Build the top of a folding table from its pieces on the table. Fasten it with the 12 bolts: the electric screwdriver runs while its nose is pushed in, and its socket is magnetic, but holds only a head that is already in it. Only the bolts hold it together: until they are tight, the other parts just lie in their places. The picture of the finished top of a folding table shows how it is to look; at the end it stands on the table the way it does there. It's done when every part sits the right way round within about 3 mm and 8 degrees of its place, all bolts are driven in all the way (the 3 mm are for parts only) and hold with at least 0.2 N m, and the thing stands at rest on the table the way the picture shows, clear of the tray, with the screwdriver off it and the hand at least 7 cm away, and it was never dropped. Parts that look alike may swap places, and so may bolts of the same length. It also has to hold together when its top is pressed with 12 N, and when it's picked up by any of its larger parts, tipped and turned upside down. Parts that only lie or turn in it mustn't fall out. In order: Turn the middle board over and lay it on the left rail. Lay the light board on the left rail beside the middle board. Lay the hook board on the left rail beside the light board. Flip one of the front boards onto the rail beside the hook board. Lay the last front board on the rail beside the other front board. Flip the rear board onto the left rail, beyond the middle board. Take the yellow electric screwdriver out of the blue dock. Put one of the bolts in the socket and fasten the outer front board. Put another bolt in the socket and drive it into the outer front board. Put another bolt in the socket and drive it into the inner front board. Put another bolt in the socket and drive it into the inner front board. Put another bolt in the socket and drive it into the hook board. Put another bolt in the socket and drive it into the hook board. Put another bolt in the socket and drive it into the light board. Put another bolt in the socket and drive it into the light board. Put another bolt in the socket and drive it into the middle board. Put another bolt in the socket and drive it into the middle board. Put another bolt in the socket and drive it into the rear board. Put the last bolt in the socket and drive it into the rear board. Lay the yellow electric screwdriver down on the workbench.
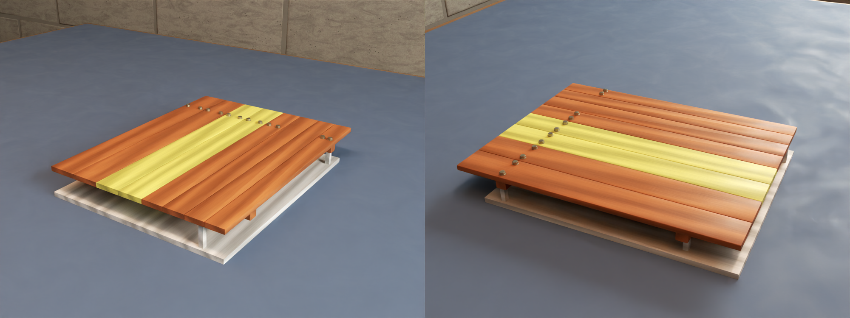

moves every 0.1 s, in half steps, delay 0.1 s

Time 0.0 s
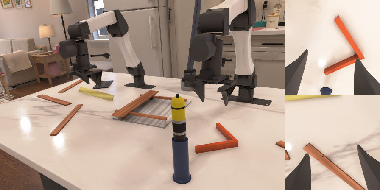C519 R437572529503600503579499438075 L554572438501600502579501438075

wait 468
R499500499 L499500499
R492504494497496500500 L487502496499498504500
R483508486496490501468 L476504490497494511468
R470516476493482501500 L455506483496488521500
R458524466490474501500 L435506480493484530500
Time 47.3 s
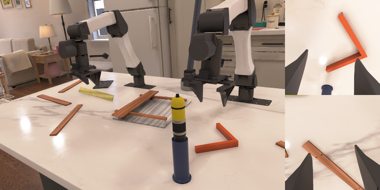C519 R436573528503600501581499442057 L551572437496600501580504440064

R445532456487466504500 L415506475492482540500
R435538449486460506500 L402502470493480547500
R431542445484458507500 L390488469494478554500
R432542449484458507500 L384476472497480557500
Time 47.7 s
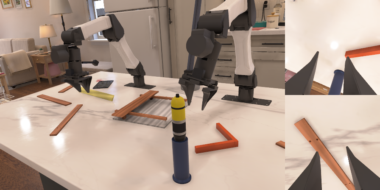C519 R425579520500600494593497463043 L534573431469595494583524450043

R441536455484464507500 L387464477500484559500
R449530460486470506500 L393452483501490561500
R460524469490478504500 L401442489503494562500
R473518479494486503500 L409430497504498564500
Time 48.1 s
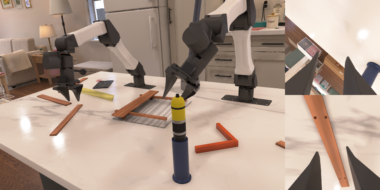C519 R414585512499599484599499486043 L512566426434575489571557459043

L419416507506506562500
R493504493 L428402516507512561500
L443398528507520561500
L459400547507526558500
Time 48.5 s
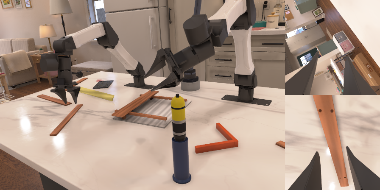C519 R412586510498599483600500490043 L496550427409541495540582460043

L476404561507534552500
L492406571504540547500
L509416576501544541500
L521428581497546534500
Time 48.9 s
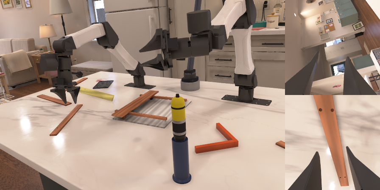C519 R412586510498599483600500490043 L492532439402507519499591459043

L528446576494542525500
L531460568494536517500
L526474551494528511500
L518484535496520507500
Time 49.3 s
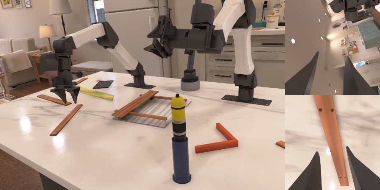C519 R412586510498599483600500490043 L497522452410493544473588460043

L511494520
hold
hold
hold
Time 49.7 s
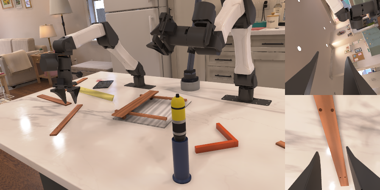C519 R412586510498599483600500490043 L499521455413491549469586460043

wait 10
R497508497
R497514497
R499522499499500496500
R500534500499500493500
R500544500500500492500
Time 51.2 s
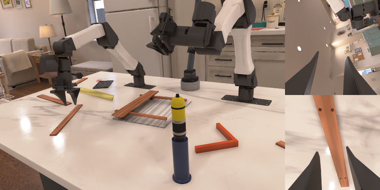C519 R411588509499598482599499490043 L499521455413491549469586460043

R501546499501500493500
R501544499
R501538501501500496500
R501530501
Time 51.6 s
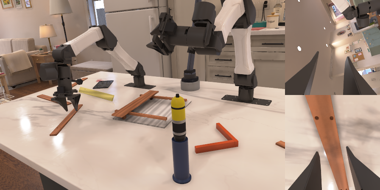C519 R412596509503598483599496490043 L499521455413491549469586460043

R500524500
R499518501500498497500
hold
R501512501500500497500
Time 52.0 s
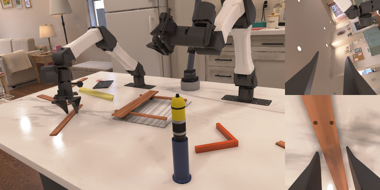C519 R411598509504598483599494490043 L499521455413491549469586460043

R501512501501500499494
R501514501501500499500
R497514503501500499494
hold
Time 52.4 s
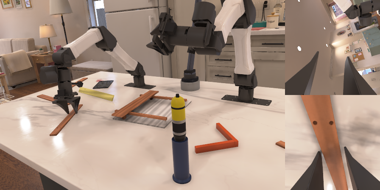C519 R412598509504598482599494490031 L499521455413491549469586460043

R499514501501500499494
hold
R499512501500500500494
hold
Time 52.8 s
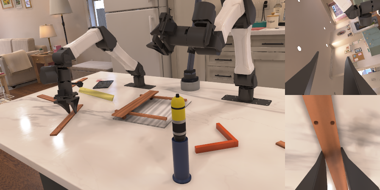C519 R412598509505598482599494490026 L499521455413491549469586460043

R497514503
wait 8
R499512501
R499506501
R497496503
R501482496499502499500
R506464486492506500500
R508448475483512500500
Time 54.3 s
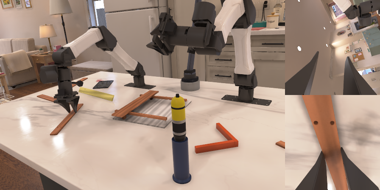C519 R413597509505598482599493490026 L499521455413491549469586460043

R518432462475516497500
R531422443465520496500
R541416431456524493500
R549416425450526487500
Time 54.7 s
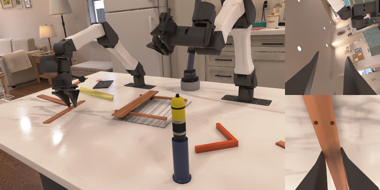C519 R416587503504595468597489481026 L499521455413491549469586460043

R552418422450526482500
R556416424450522479500
R562414426450518476500
R568414438452512472500
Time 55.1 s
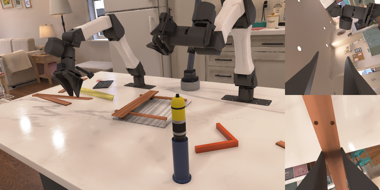C519 R426571487506578438591470471026 L499521455413491549469586460043

R571412443452506469500
R575410453455500466500
R579408460456496465500
R583408470459490465500
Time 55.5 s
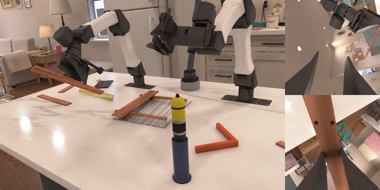C519 R439556476516553417580443479026 L499521455413491549469586460043

R586412479460484463500
R590416489463476460500
R592426504467468462500
R595440518472462466500
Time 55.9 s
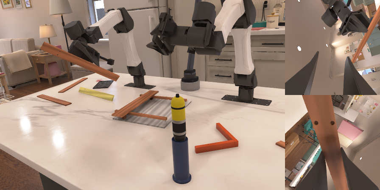C519 R456540471534523409562422503026 L499521455413491549469586460043

R595452527479460470500
R593464528483462475500
R586474524487466482500
R572488515492474489500
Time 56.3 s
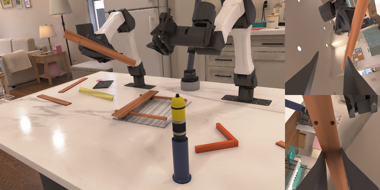C519 R474531475559500419539412528026 L499521455413491549469586460043

R555498504496482493500
R537506494499490496500
R524508490
R513506493
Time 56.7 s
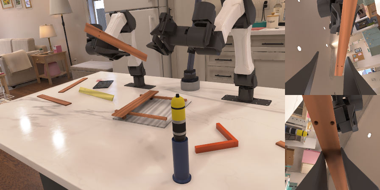C519 R485529476569493428529412536026 L499521455413491549469586460043

hold
hold
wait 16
L496502504
L489504506503502497500
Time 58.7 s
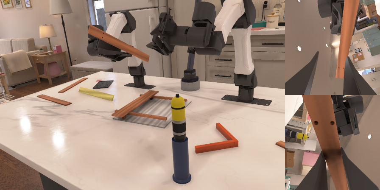C519 R487530476569493428528411536026 L499521455413491549469586460043

L476506507504500496500
L458510509507498493500
L443516511507498490500
L436518513508498489500
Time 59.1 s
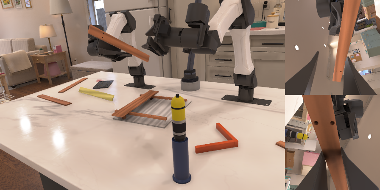C519 R487530476569493428528411536026 L493522457413493549472589463043

L436518513507498490500
L439516513508498492500
L446514514507498493500
L459514516503498494500
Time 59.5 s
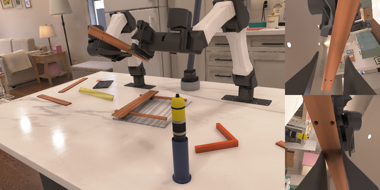C519 R487530476569493428528411536026 L481525459412496548478592468043

L469510514
L479506510
L486504506501500499500
hold
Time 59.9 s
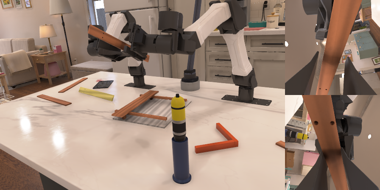C519 R487530476569493428528411536026 L476526462412497547480593469043

hold
L496504499
L496504499
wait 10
L496502499500500500495
hold
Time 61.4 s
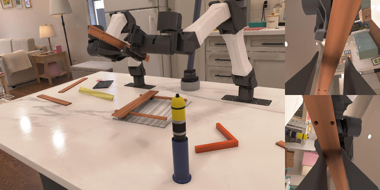C519 R487530476569493428528411536026 L476526462412497548480593469043

L496502501500500500495
hold
L497504500501500499495
hold
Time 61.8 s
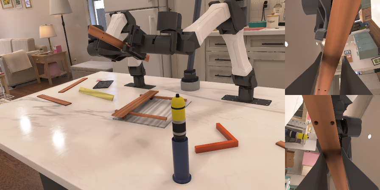C519 R487530476569493428528411536026 L476526462412497548480593469028

L497504500500498500495
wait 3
L496506499500498500495
hold
L497504500
R500498497496500501517
hold
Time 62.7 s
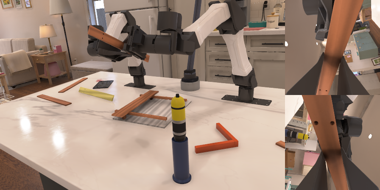C519 R487530476569493428528411536026 L476526462412497548480593469026

R503498497
R503498497499500501500
hold
hold
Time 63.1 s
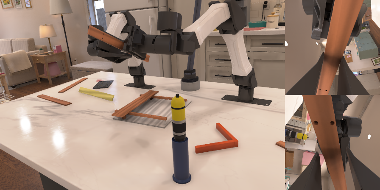C519 R487530475570493429529412537043 L476526462412497547480593469026

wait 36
R497498500 L499504499
R493498504 L503502494
R486500511 L500502494501498499500
R470500518500502500500 L496502493503496494500
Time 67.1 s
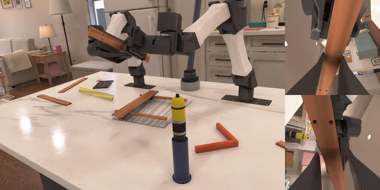C519 R486530476570493428529412537043 L476527462412497547481593469026

R455500526500506500500 L486506494507492487500
R439498533500510500500 L473514499508486480500
R426498534499512501500 L460526509510480470500
R418496531499516501500 L446542526511478460500
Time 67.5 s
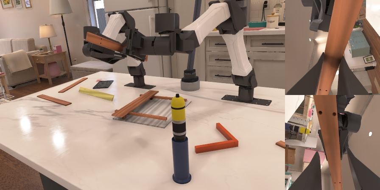C519 R478531480567493426530411535043 L474529461410503543490596473026

R419496527497518500500 L443558540508478452500
R429494523497516500500 L452574548503478446500
R443494520499514501500 L470586552497480443500
R458496517500510500500 L487596555493484439500
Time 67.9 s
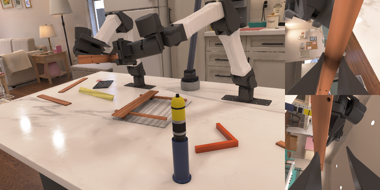C519 R462530484557492418534412532043 L464540468409530530525595480026

R475496514 L504598555487488439500
R489496508499502501500 L523594554483494441500
L541588552479498442500
L554580551476502442500
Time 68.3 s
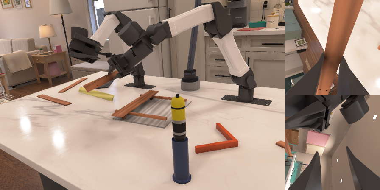C519 R456530487553492416535411530043 L465559478428567518563574477026

L565572548474506443500
L574564542472510446500
L581558538472512446500
L582546531472514449500
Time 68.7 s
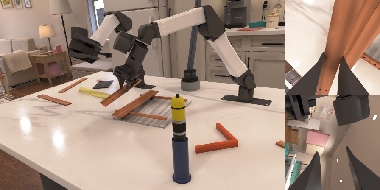C519 R456530487553492416536412530043 L478575487461592505585538464026

L576536525473516453500
L569526518477516460500
L554518514483514469500
L540510508487510479500
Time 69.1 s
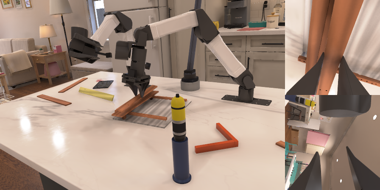C519 R456530487553492416536412530043 L494583492492599490587502452026

L524504507492508486500
L511504503
hold
hold
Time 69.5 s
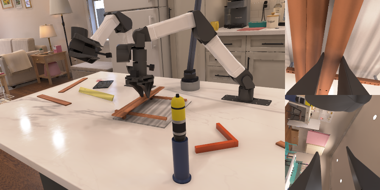C519 R456530487553492416536412530043 L499584493502599484584490447026

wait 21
L501512501499500499500
L500520503500498500500
L500526503
L497522506500498500500
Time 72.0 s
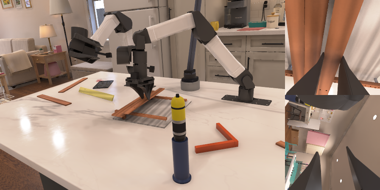C519 R456530487553492416536412530043 L499586494502599484585490448026

L497514503
L497508503
hold
hold
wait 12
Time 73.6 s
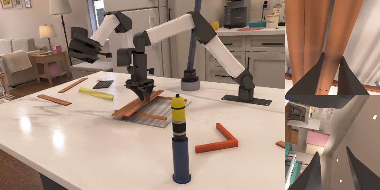C519 R456530487553492416536412530043 L499588494502599484585490449026

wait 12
L499508504501500499500
L497510506
L494510506
L494508503
L494510503500500500500
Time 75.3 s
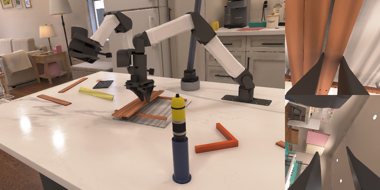C519 R456530487553492416536412530043 L499589494503599484585489449026

hold
L493510504500500500514
L493510504500500500510
hold
L492512506
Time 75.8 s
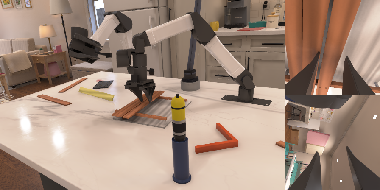C519 R456530487553492416536412530043 L499588494504599483585488449036

hold
hold
hold
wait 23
L497512506501500501525
